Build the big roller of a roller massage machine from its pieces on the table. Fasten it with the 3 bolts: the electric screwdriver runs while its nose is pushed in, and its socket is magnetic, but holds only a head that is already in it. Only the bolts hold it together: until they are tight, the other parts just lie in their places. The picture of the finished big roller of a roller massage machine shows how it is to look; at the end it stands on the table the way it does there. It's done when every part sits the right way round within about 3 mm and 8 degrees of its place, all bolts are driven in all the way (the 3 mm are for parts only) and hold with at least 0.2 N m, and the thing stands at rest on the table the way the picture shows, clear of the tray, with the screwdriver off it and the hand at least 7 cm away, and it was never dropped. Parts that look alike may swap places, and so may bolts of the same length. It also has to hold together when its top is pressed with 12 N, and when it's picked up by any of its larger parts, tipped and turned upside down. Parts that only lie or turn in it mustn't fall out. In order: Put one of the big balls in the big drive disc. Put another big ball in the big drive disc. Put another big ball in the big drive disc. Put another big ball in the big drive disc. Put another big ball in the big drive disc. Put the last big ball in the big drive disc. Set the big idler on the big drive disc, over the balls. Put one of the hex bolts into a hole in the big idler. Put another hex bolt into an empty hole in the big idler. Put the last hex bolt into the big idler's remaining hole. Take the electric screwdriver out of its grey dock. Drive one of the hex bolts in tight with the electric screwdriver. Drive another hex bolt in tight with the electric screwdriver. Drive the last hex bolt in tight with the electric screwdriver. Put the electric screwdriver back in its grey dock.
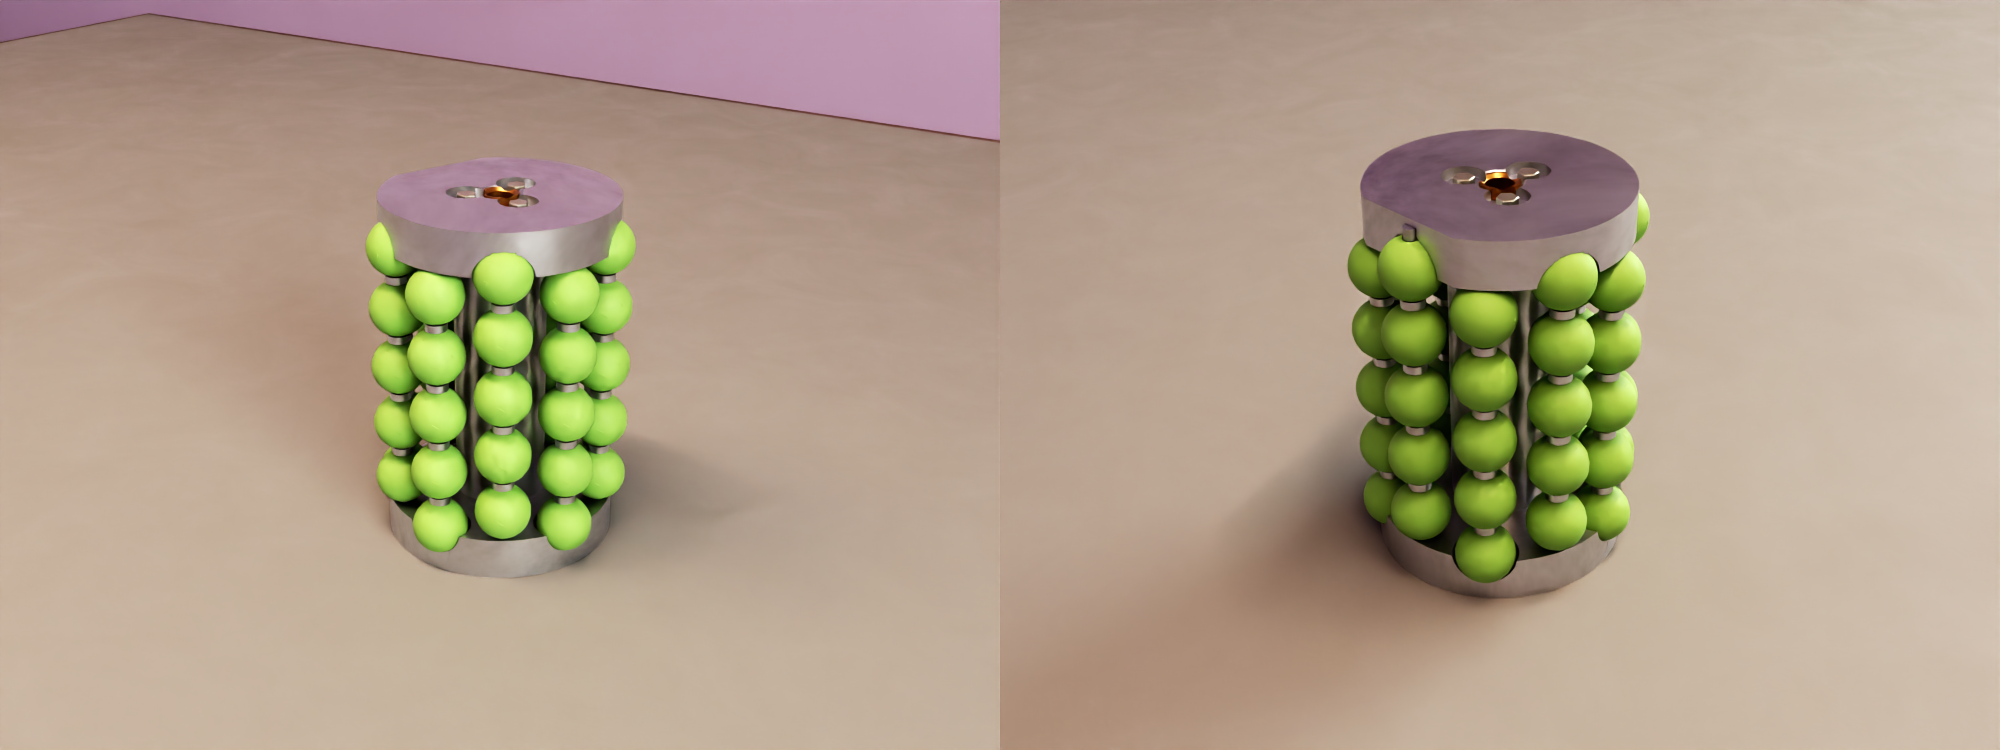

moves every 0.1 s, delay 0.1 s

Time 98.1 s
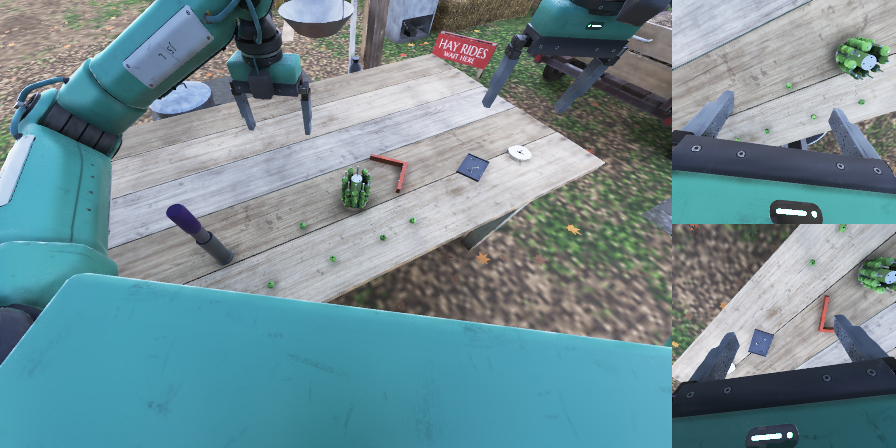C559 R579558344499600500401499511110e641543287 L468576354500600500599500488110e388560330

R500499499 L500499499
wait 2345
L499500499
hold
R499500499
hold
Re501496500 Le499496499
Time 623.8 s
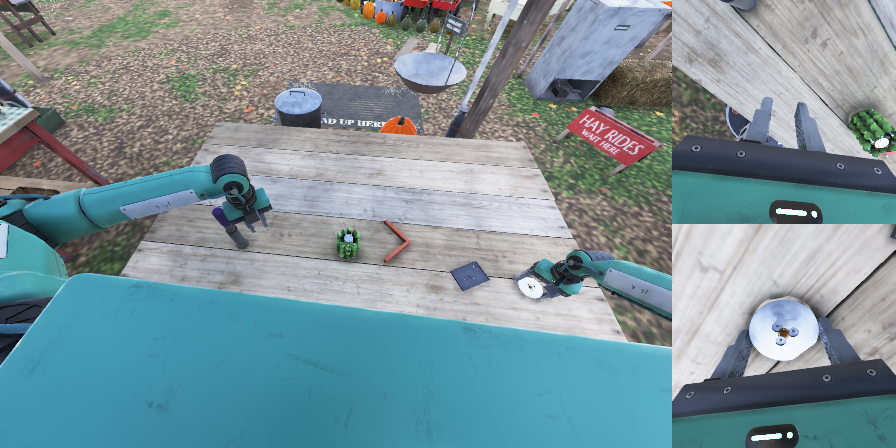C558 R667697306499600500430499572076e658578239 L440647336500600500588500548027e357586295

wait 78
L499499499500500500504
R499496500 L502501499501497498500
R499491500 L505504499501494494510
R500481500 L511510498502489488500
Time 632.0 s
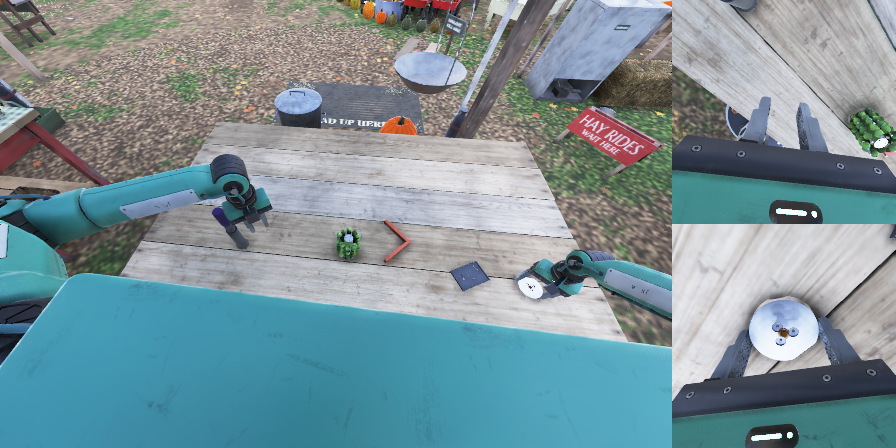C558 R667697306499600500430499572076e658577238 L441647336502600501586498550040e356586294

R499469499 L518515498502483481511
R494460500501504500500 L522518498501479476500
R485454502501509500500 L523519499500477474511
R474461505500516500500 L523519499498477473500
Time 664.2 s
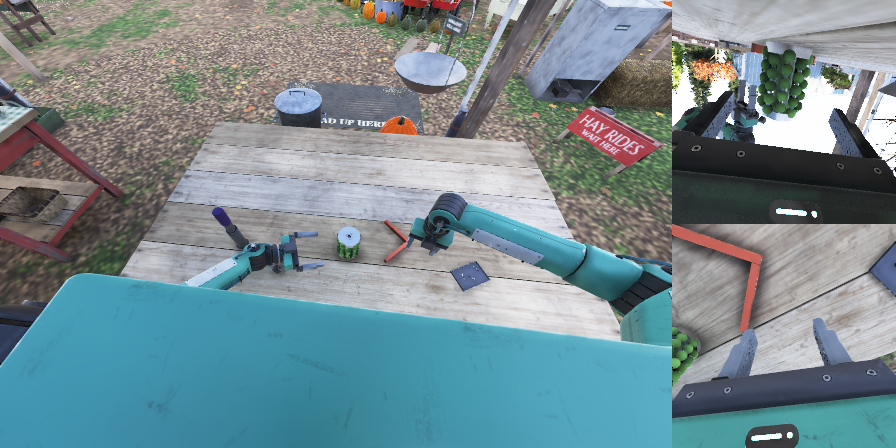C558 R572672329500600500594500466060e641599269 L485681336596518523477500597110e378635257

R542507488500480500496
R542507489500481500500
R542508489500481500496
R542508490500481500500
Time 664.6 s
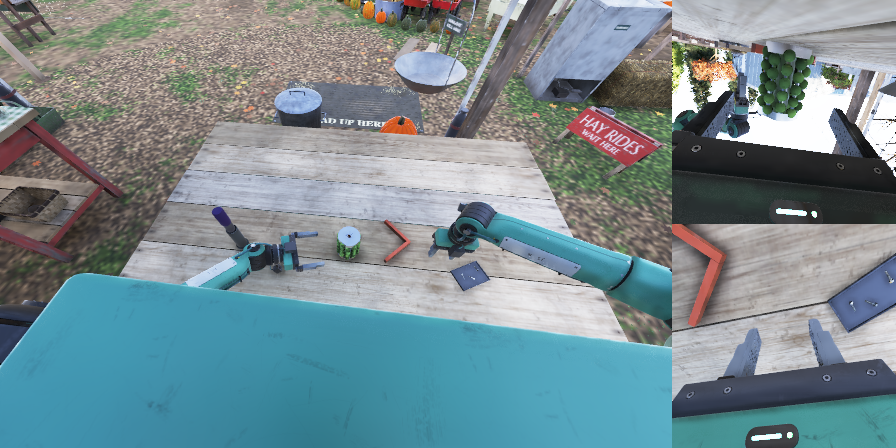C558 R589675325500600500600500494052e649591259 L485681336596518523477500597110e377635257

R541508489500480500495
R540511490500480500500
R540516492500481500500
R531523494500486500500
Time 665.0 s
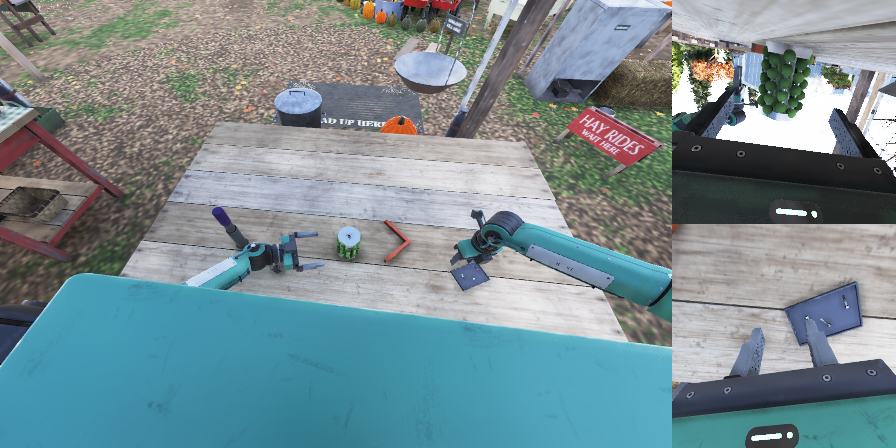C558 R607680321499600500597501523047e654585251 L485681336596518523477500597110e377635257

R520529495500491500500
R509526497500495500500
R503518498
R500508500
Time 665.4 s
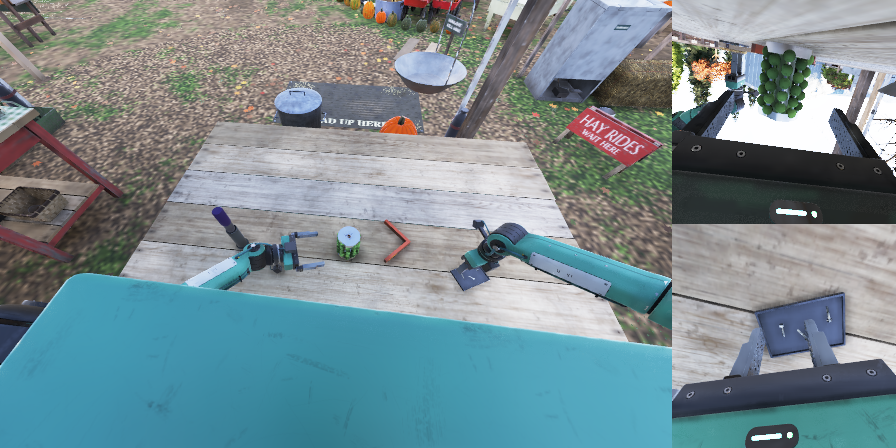C558 R612691320499600500595501531047e653588250 L484681336596518523477500597110e377635257

hold
R499499499
hold
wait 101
R499500499500500499495
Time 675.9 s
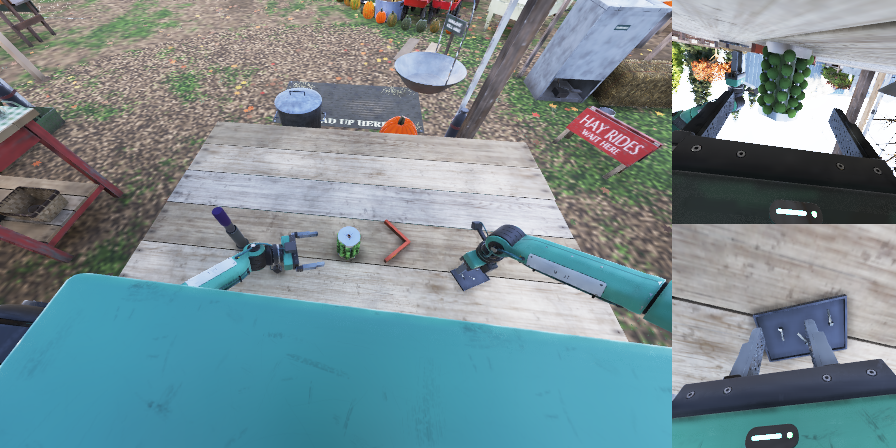C558 R612692320499600500595501531047e653589251 L485681336596518523477500597110e377635257

hold
R498501498500500500493e499499503
R498503498
R498504499501500500492
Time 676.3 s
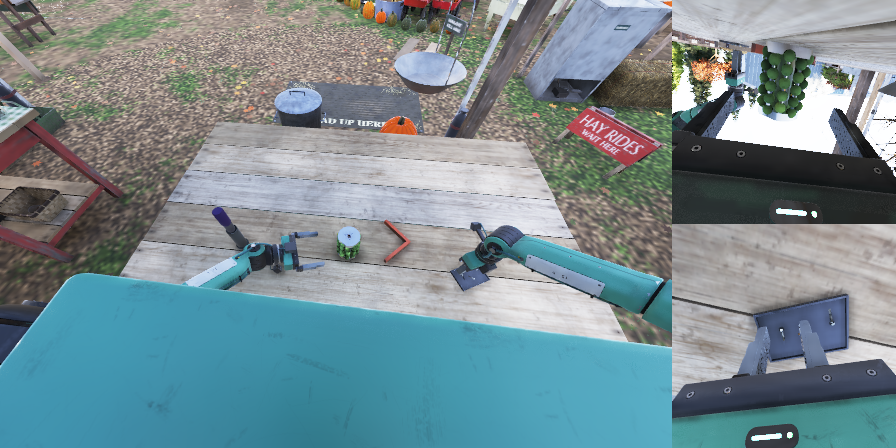C558 R612693320500600500595500531035e652589251 L485681336596518523477500597110e378635257

R498504498
R498503498500500500493
R498504498
R498505498500500500497
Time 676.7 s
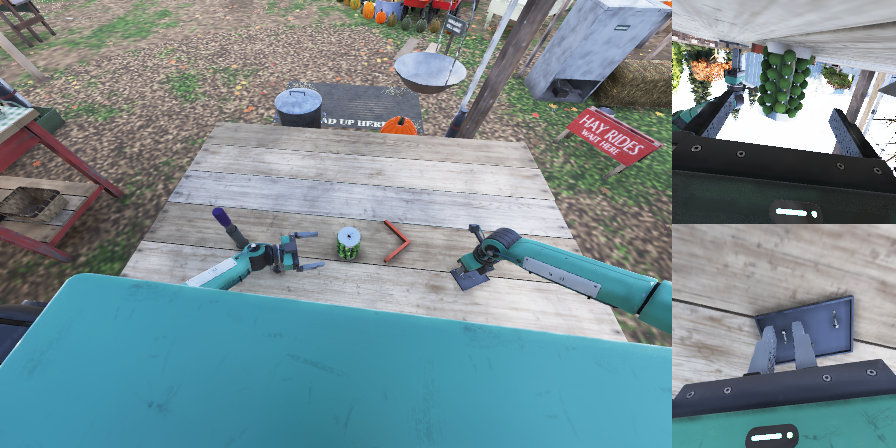C558 R611695320500600500595500531020e652590252 L485681336596518523477500597110e378635257

R499504498
R500503498
R500503499
R499503499
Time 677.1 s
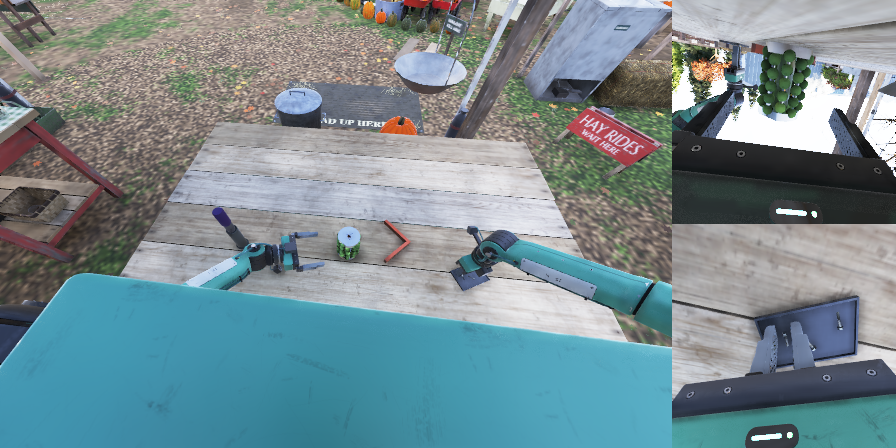C558 R611697319500600500595500531017e652591252 L485681336596518523477500597110e378635257

R499502499
R500502500
R500503500
R499503500
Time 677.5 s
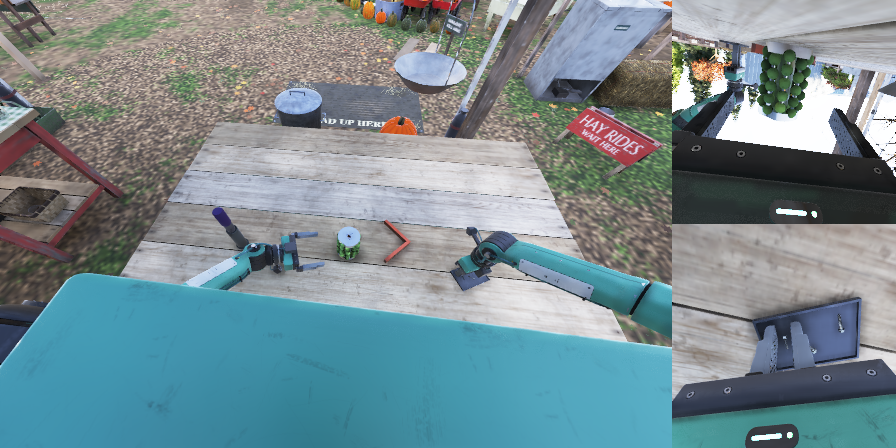C558 R611698319500600500595500531017e651592252 L485681336596518523477500597110e378635257

R499503499
R499499499
hold
hold
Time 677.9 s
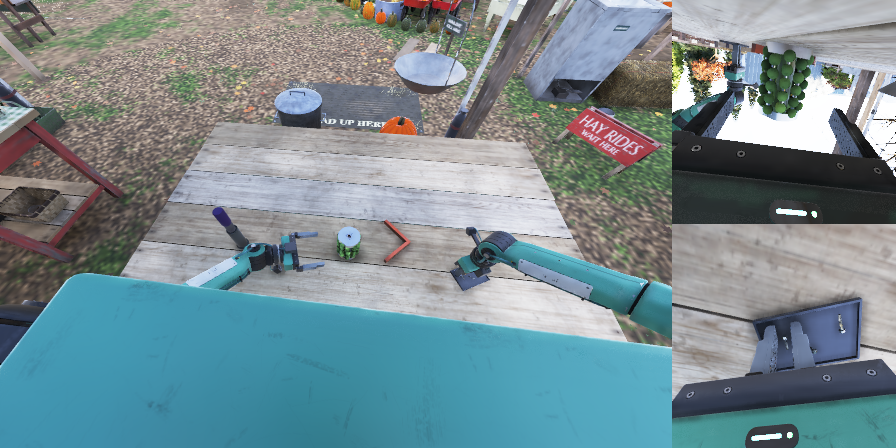C558 R611698319500600500595500531016e651592252 L485682336596518523477500597110e378635257

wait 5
R499499500
hold
hold
R500499500500500500483
hold
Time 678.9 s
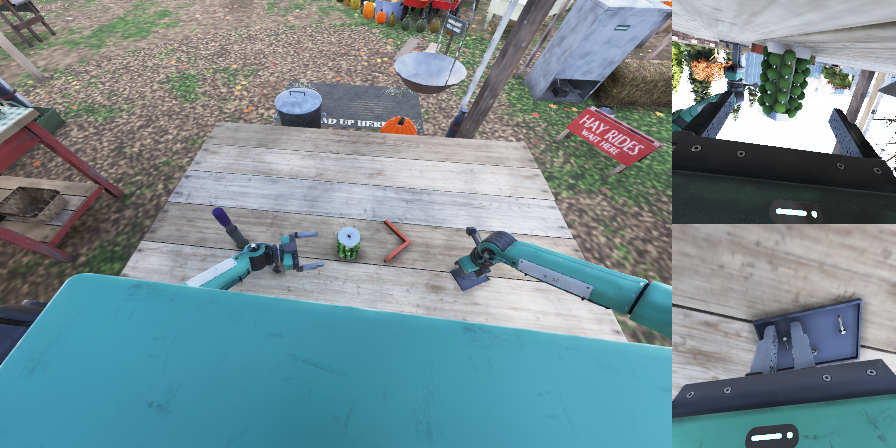C558 R611698319500600500595500531007e651592252 L485681336596518523477500597110e378635257

hold
hold
hold
R499499499
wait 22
R499497499 L500499500
R499492499 L504500500
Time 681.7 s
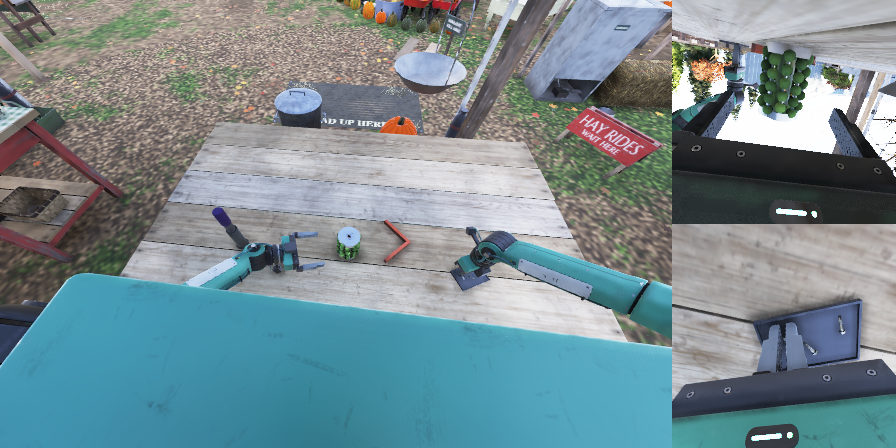C558 R611698319500600500595500531006e651592252 L485681336596518523477500597110e378635257

R498486500 L510500502
R496476500500499501500 L518500504
R492468501501498503500 L525501506
R482463504501495507500 L531501506
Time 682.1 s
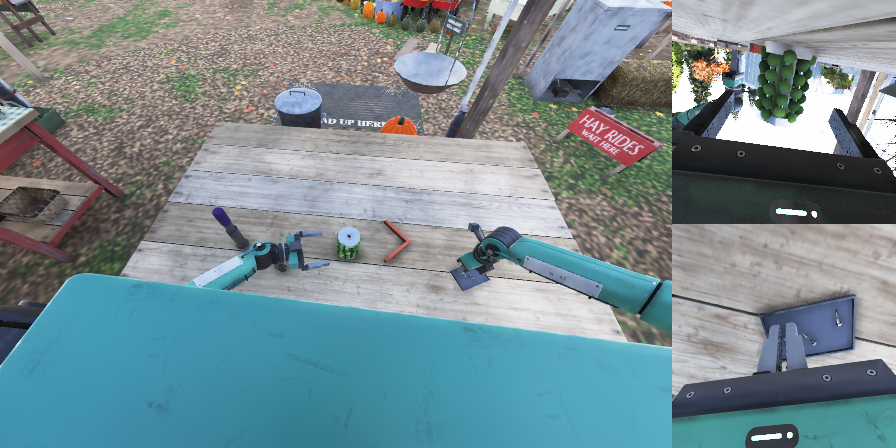C558 R609689320498600501595502532006e653588250 L492682338596518523477500597110e382637260

R472465506502492511500 L532500507
R466473507502489513500 L532499507
R464482507503489514500 L530499507
R462487508504489514500 L527498506
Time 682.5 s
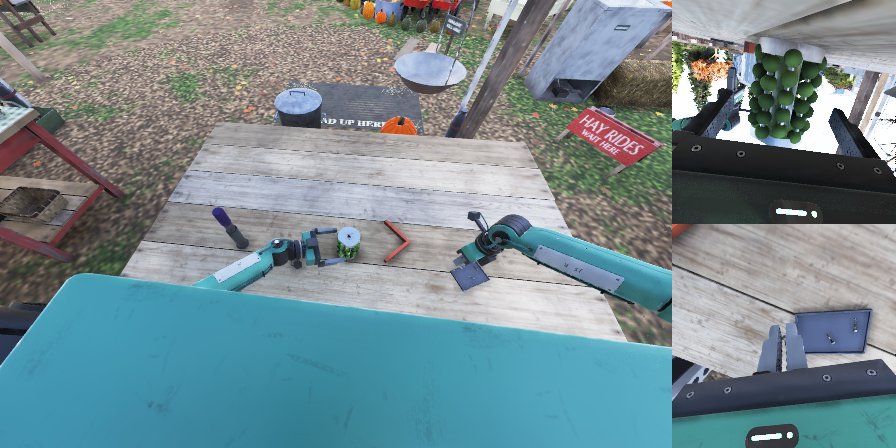C558 R597678323481598502588516545006e654585250 L505682341596518523477500597110e391641266

R461489508505489515500 L523498505
R461490508505489515500 L516498503
R463492507506489514500 L510499501
R462491508507489514500e495508509
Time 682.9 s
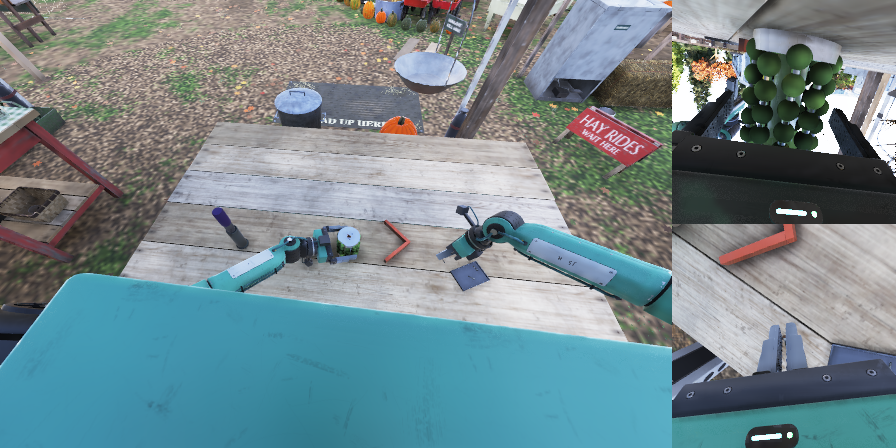C558 R581674326460592504574529560006e652589253 L513682343596518523477500597110e395643270

R462491508507490514500
R462490508508490514500
R461490507508490514500
R463488508509491514500
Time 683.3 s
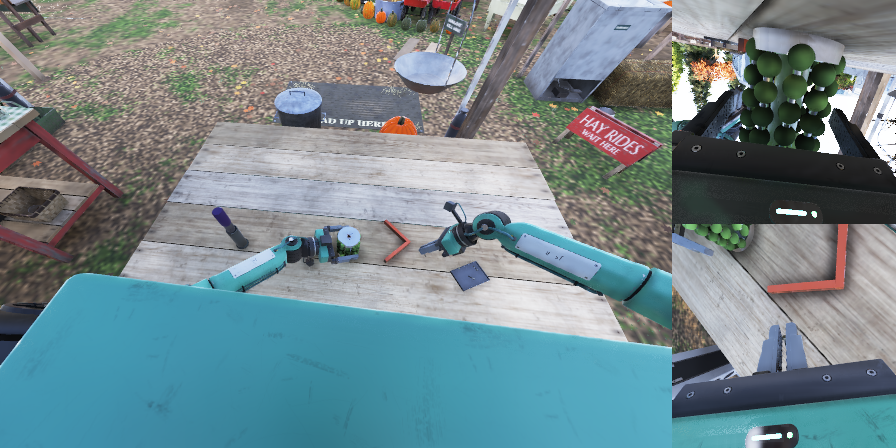C558 R565670330442581506557536574006e649593256 L513682343596518523477500597110e396643270

R463487508509491514500
R462488507510492514500
R462489507510492514500
R463489507510492514500
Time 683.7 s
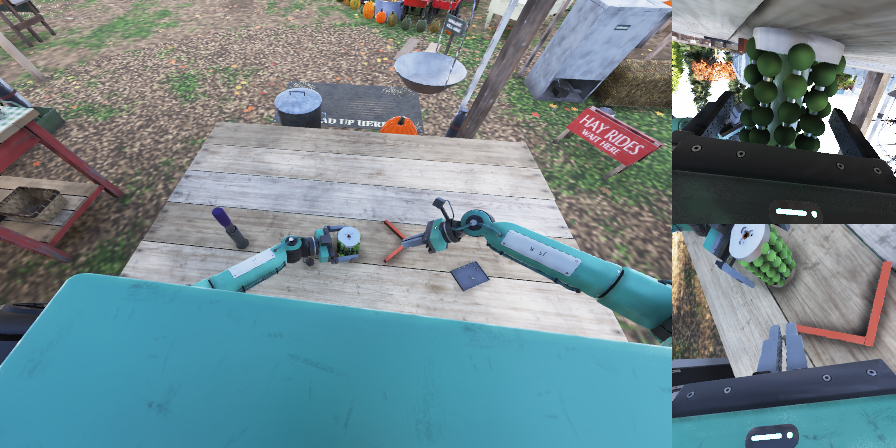C558 R549665333426566508540534585006e645600259 L513682343596518523477500597110e396642270

R464488508511493514500
R463488507512494514500
R463488506512494514500
R464488506512495514500
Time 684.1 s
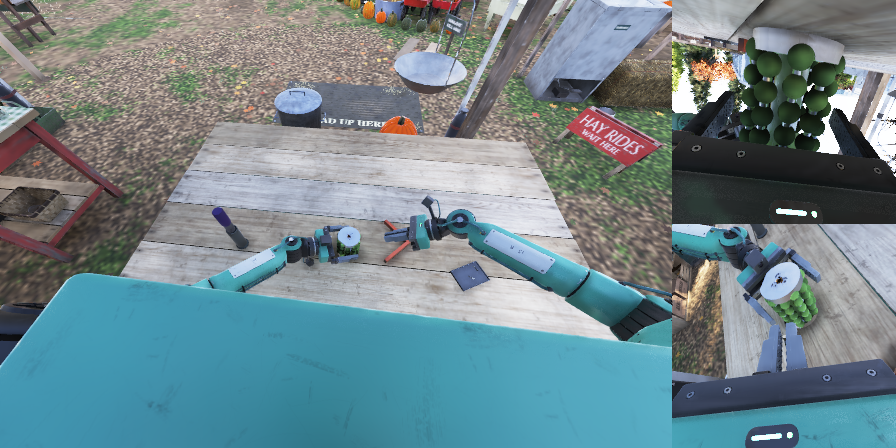C558 R534661337413548510525526593006e638611260 L513682343596518523477500597110e396642270

R465488507512495513500
R465490508512496513500
R464490508512497514500
R463491507513497514500
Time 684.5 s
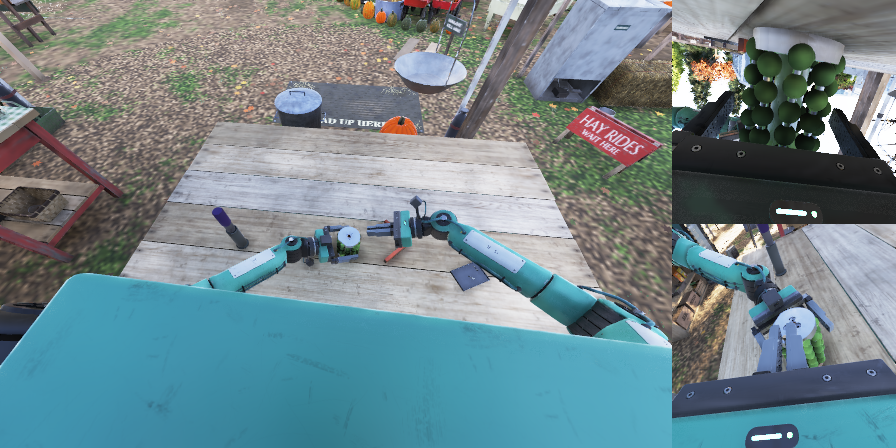C558 R519656340405528511515513598006e627623261 L513682343596518523477500597110e396642270

R465494506512498512500
R471505505510499509500
R479515504507499506500
R488516502
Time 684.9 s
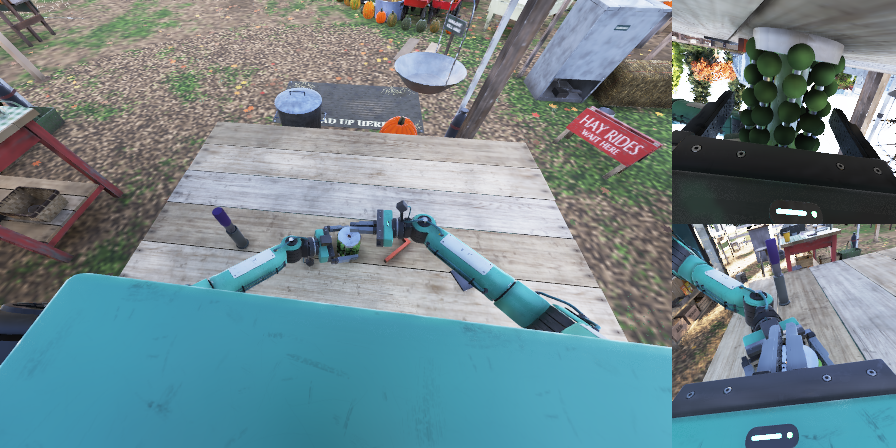C558 R507658343401513511511501599006e614634261 L514682343596518523477500597110e396642270

R494511500501500501500
R498505499
hold
hold
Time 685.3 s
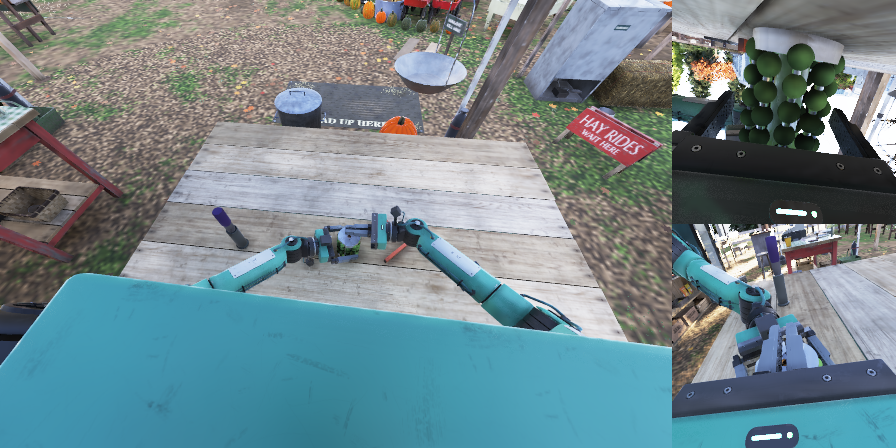C558 R506661343401512511511500599006e611636261 L513682343596518523477500597110e396642270

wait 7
R500500499
hold
hold
hold
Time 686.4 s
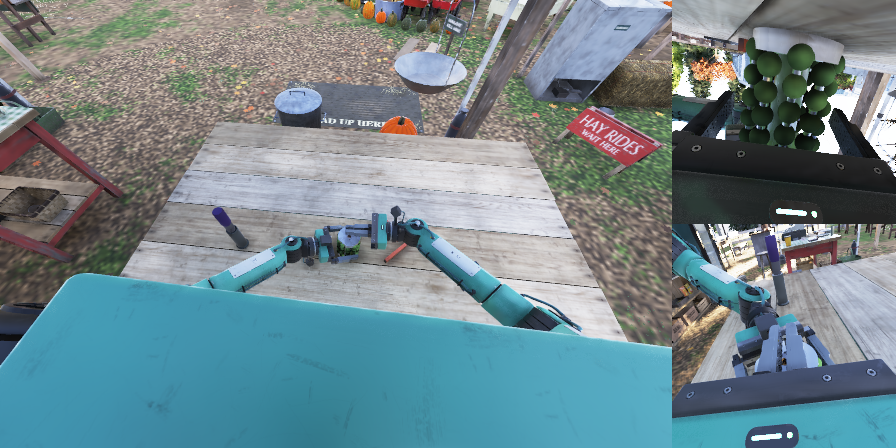C558 R506661343401512511511500599006e611636261 L514682343596518523477500597110e396642270

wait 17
R500500499
R500501498
R499503497
R499504497
R500504498
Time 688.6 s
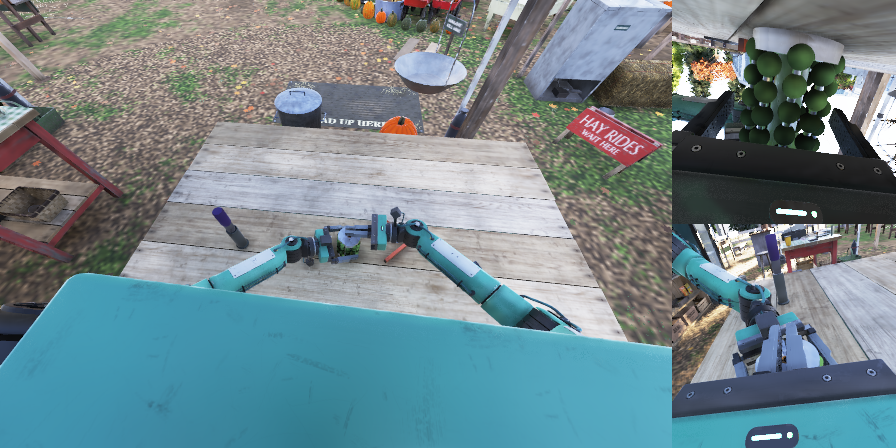C558 R506663342401512511511500599006e610636260 L514682343596518523477500597110e396642270

R500502499
R499501500
R499501499
R499501499
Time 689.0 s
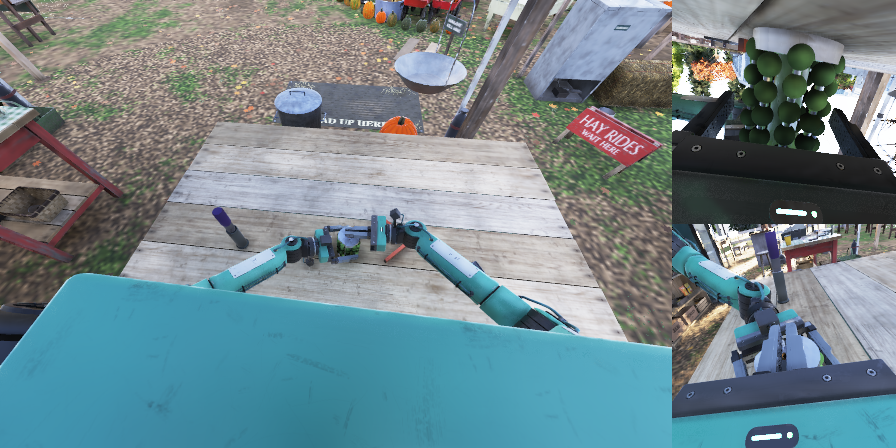C558 R506664343401512511511500599006e610637260 L514682343596518523477500597110e396642270

R500501499
hold
R500501499
R500501499
